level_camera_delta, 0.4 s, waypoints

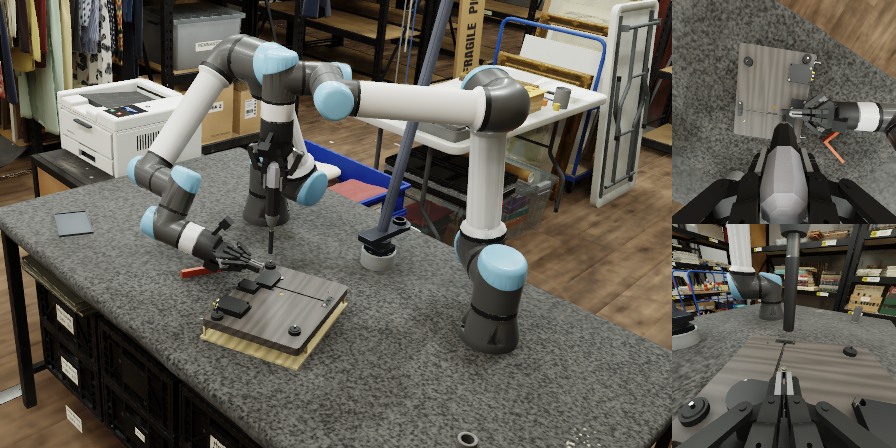R -124 915 1575, 94 24 -23, -22 -5 -97, 2. L -84 674 1567, 1 100 -3, -97 1 24, 32. Camera 1032, 4 44 90, 100 -9 0

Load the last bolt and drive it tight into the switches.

R516499493503501497498 L500499500500500500490
